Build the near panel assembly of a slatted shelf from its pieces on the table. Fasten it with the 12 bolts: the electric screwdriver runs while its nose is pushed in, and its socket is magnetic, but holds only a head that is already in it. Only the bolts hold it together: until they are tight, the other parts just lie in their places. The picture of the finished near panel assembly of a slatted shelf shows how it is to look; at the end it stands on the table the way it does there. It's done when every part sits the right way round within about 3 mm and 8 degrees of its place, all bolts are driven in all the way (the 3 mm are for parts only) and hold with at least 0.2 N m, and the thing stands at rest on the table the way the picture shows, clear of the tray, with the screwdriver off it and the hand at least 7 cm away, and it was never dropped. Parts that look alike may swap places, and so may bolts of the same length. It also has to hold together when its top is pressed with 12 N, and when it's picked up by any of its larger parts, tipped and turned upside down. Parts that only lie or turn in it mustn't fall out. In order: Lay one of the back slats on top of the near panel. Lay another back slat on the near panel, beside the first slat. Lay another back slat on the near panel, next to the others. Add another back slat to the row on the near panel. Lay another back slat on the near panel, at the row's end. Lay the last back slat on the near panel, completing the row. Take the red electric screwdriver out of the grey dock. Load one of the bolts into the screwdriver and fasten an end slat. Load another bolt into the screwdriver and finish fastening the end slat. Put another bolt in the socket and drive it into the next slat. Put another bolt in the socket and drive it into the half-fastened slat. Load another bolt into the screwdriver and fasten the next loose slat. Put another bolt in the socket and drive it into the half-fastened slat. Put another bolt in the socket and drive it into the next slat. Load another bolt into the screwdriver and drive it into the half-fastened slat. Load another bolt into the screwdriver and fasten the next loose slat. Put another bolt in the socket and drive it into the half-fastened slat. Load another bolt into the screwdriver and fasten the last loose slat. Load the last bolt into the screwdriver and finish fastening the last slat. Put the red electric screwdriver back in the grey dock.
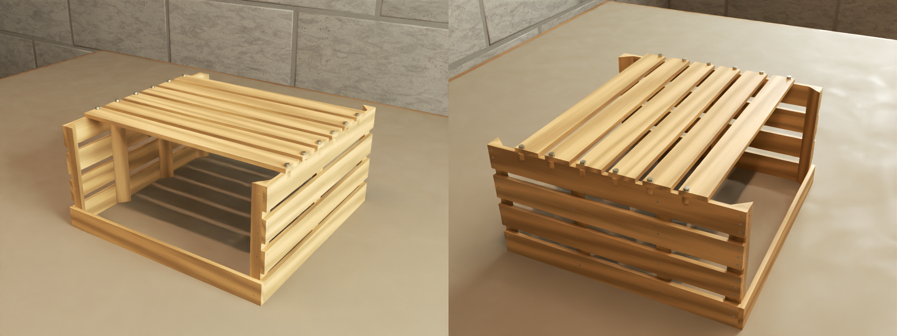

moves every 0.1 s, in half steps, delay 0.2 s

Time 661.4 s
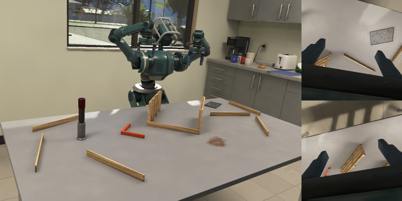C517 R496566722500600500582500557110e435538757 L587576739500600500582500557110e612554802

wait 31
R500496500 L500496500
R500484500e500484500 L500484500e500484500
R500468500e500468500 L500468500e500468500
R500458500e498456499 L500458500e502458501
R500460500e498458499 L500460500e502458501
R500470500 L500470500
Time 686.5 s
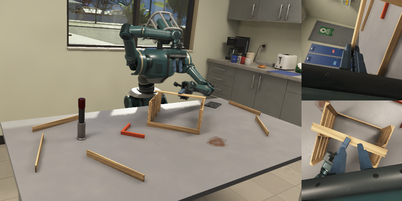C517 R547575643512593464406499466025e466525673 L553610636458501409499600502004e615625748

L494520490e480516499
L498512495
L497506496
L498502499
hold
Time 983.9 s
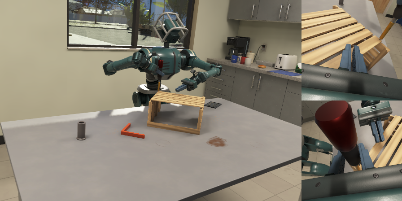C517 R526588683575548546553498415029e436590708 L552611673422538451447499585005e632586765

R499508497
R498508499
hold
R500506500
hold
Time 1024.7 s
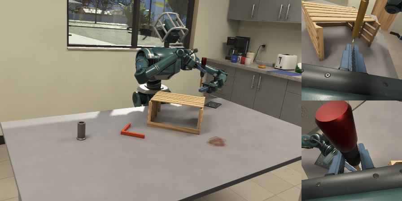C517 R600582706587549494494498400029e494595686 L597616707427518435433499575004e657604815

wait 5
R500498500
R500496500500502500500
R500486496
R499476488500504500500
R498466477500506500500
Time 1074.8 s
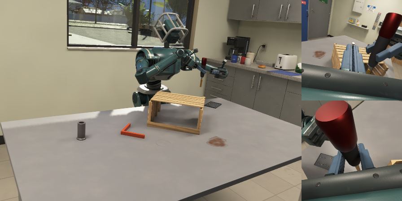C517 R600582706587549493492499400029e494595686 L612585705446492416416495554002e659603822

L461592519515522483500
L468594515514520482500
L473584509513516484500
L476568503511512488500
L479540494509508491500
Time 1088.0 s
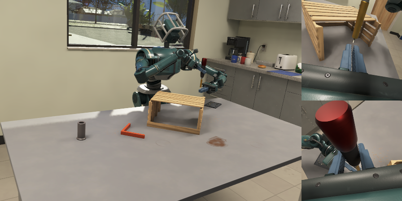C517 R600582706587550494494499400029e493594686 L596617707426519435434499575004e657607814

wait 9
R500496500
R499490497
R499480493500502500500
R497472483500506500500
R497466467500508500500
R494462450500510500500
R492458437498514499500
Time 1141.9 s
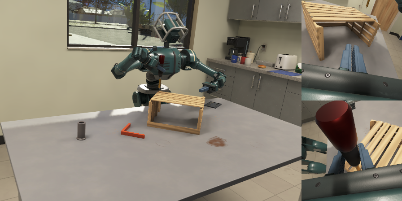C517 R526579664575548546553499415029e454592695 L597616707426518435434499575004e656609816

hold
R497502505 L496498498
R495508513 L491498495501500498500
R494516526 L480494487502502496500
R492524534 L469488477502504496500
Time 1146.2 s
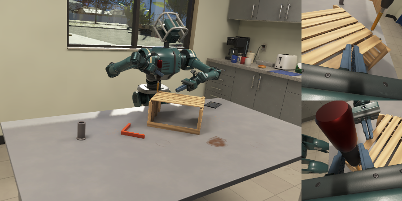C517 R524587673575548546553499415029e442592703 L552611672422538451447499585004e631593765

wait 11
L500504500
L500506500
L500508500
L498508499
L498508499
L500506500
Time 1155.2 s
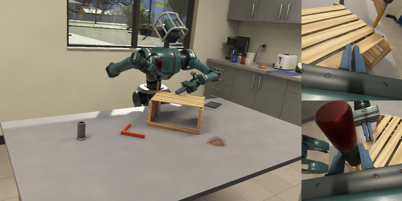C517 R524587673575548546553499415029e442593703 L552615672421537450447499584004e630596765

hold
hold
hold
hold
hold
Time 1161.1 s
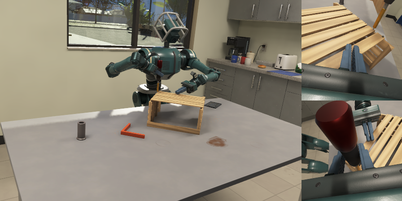C517 R524588674574548546553498415029e442593703 L552615672421537450446499584004e630596765

R501498503
hold
R501500503
R501500503503500499500
R502498505
hold
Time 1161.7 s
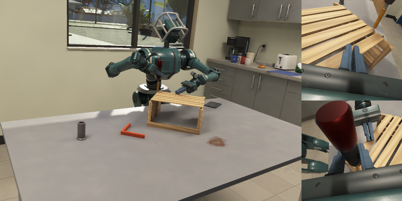C517 R524588674574549546553498415029e442592703 L552615672421537450447499584004e630596765

R502498505
R502498505
R502498505
R502498505
hold
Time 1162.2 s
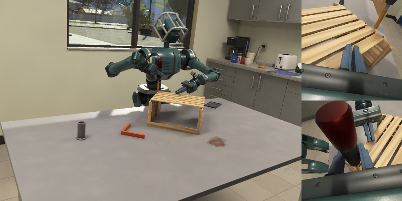C517 R524587675574548546553498415029e441592703 L552615672421537450447499584004e630596765

hold
R499500502
hold
hold
hold
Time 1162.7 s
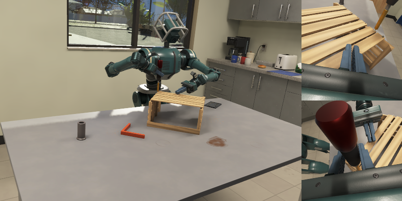C517 R524588675575548546553499415029e441592704 L552615672421537450446499584004e630596765

hold
hold
hold
hold
hold
hold
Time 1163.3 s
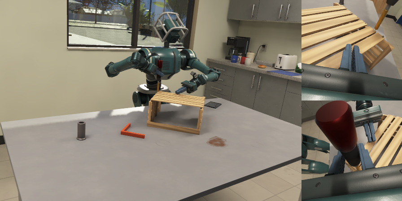C517 R524588675575548546553499415029e441592704 L552615672421537450447499584004e630596765

R500500500
R499498497
R500498496
hold
R499498497
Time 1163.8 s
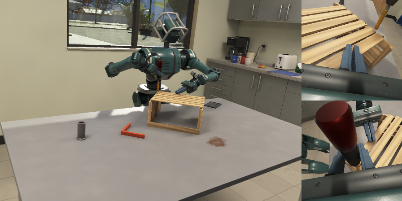C517 R524588675574548546553499415029e441592703 L552615672421537450446499584004e630596765

R497498496
R498498495
hold
R500498496497500501500
R500498496
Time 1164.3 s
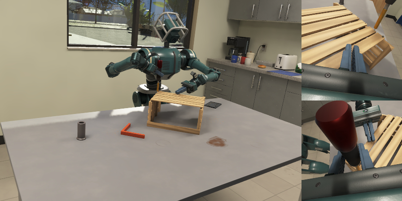C517 R524587674575547547553500416029e442593703 L552615672421537450446499584004e630596765

R500500496
R498500495
R500500496
hold
hold
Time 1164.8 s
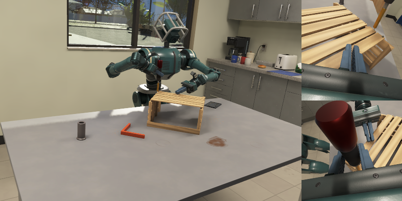C517 R524587673574548547554500416029e443593702 L552615672421537450446499584004e630596765

hold
hold
hold
hold
hold
hold
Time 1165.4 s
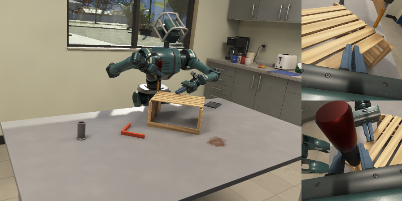C517 R524587673574548547554500416029e443593702 L552615672421537450447499584004e630596765

R499500497
hold
hold
hold
R497500496
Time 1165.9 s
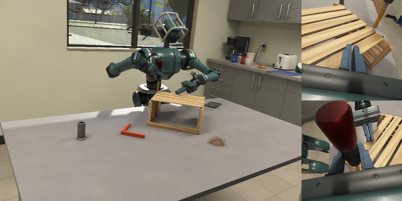C517 R524587673574548547554500416029e443593702 L552615672421537450447499584004e630596765

hold
hold
R499500497
hold
hold
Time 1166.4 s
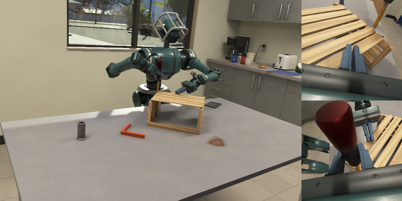C517 R524587673574547547554499416029e443593702 L552615672421537450447499584004e630596765

hold
hold
hold
hold
hold
hold
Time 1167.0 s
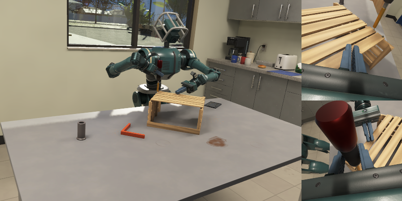C517 R524587673574548547554499416029e443593702 L552615672421537450447499584004e630596765

hold
hold
hold
hold
hold
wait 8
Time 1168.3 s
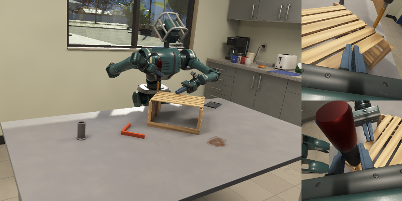C517 R524587673574548547554499416029e443593702 L552615672421537450447499584004e630596765

R497500496
hold
hold
hold
hold
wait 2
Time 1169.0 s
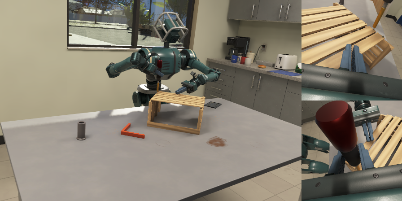C517 R524587673575547547554499416029e443593702 L552615672421537450447499584004e630596765

hold
hold
hold
hold
hold
R499502497
hold
R500502496
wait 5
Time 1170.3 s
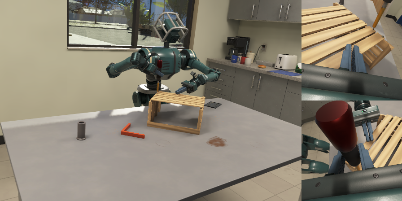C517 R524587673574547547554500416029e443593702 L552615672421537450447499584004e630596765

hold
hold
hold
hold
hold
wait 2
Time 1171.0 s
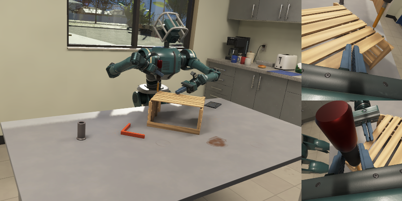C517 R524587673574547547554500416029e443593702 L552615672421537450447499584004e630596765

hold
R500502496
R498502495
hold
hold
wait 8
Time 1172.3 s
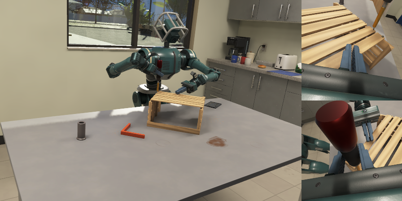C517 R524587673574547548554500416029e443593702 L552615672421537450447500584004e630596765

hold
hold
R499500497
hold
hold
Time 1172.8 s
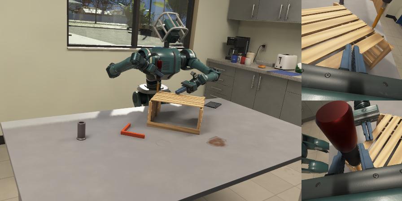C517 R524588672574548547554499416029e443593702 L552615672421537450447499584004e630596765

hold
hold
hold
hold
hold
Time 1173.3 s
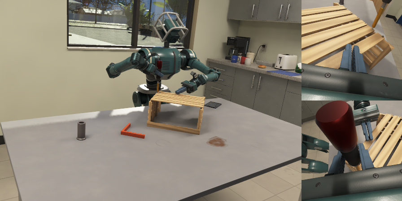C517 R524588672574548547554499416029e443593702 L552615672421537450447499584004e630596765

hold
hold
hold
hold
R500500500
R499500502
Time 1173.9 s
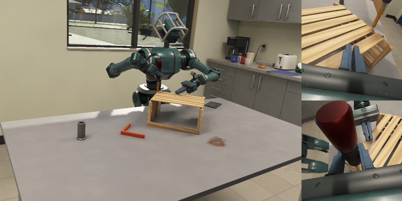C517 R524588672574548547554499416029e443593702 L552615672421537450447499584004e630596765

R499498502
R501498503
R503498504
R501500503
R501500503
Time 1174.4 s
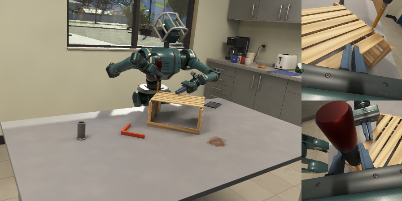C517 R524588673574548546553499415029e443593702 L552615672421537450447499584004e630596765

hold
hold
hold
hold
hold
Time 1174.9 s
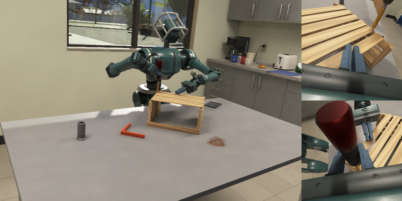C517 R524588673574549546553498415029e443593703 L552615672421537450447499584004e630596765

hold
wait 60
L502502501
R500498500 L502504501
R500496500
R501496498 L500506500
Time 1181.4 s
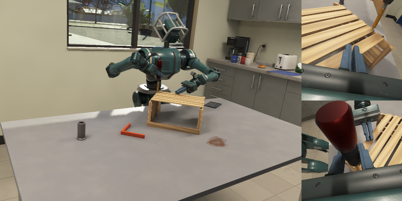C517 R524588673574549546553498416029e443593703 L552615672421537450446499584004e630596766

L498506499
hold
hold
hold
hold
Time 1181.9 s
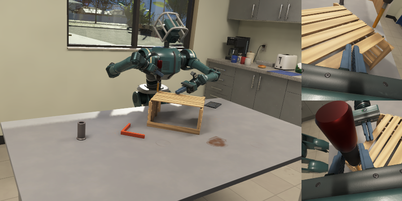C517 R524587673574549546553499416029e443593702 L552615672421536450446500584004e630596765

hold
hold
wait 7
R501498498501500498500
hold
hold
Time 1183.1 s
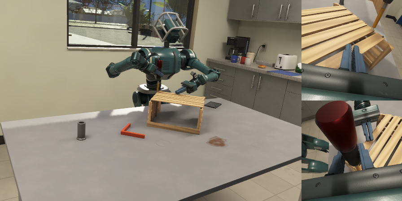C517 R524587673574548546553499416029e443593702 L552615672421536450446500584004e630596765

R500500500
hold
hold
hold
hold
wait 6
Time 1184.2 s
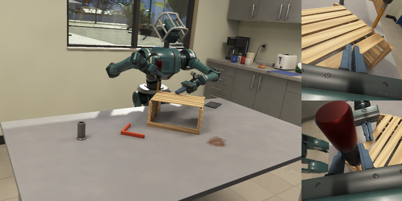C517 R524588673574548546553499416029e443593702 L552615672421536450446500584004e630596765

hold
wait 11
R502498501
R501498503
R500498504
R500498504
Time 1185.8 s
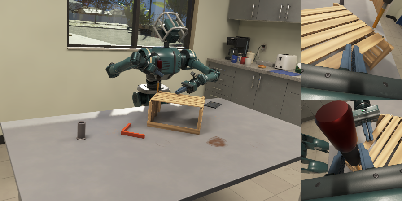C517 R524587673574548546553499416029e443593702 L552615672421536450446500584004e630596765

hold
R501500503
R500500504
R502500505
R502500505
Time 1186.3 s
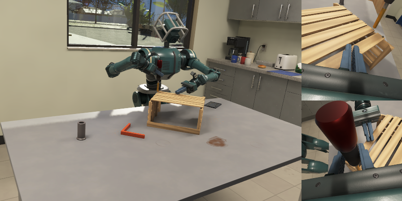C517 R524587674575548546553498415029e442593703 L552615672421536450446499584004e630596765

hold
R501500503
R501500503
hold
hold
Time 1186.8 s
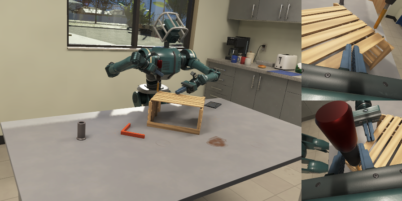C517 R524588674575549546553498415029e441592703 L552615672421536450446500584004e630596765

hold
hold
hold
hold
hold
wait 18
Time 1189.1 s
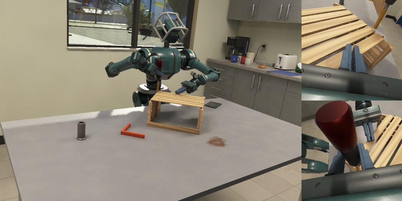C517 R524588674574549546553498415029e441592703 L552615672421536450446500584004e630596765

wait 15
R502500501
R501500498
hold
R501500498
R501502498
hold
R498502499
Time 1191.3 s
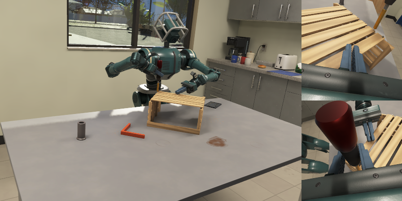C517 R524588674574548546554499416029e442593703 L552615672421536450446500584004e630596765

R498504499
R500506500
R500506500
R500508500
hold
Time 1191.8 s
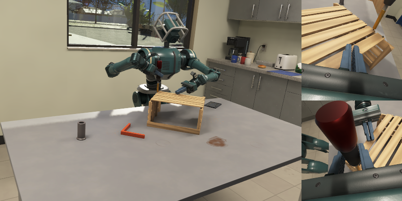C517 R524588674575548546553498415029e441593703 L552615672421536450446500584004e630596765

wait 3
R502506501
hold
R502508501
hold
R501510498
hold
